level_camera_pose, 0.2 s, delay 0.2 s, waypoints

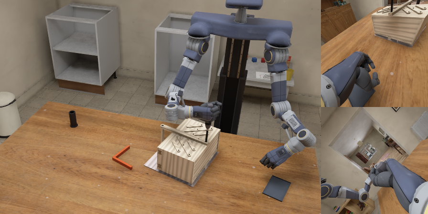R 304 865 1387, 87 -5 49, 48 -12 -87, 0, tips 35 64 102, 20 39 67, 5 37 67, -10 33 62, -22 31 60. L 549 1143 1303, -20 91 37, 88 0 48, 4, tips 17 -33 106, 18 -61 108, 6 -43 74, -10 -40 66, -21 -39 59. Base. Camera 1230, 1 53 85, 100 -2 0
R576716597587495549548488413000t500500500i500500500m500500500r500500500l500500500 L637786576480591537588500548004t500500500i500500500m500500500r500500500l500500500 B500500500

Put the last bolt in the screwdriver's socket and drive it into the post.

R576717597587495549548489413000t499500500i501506492m500507493r499510491l499510487 L637786576480591537588500548005r500500499
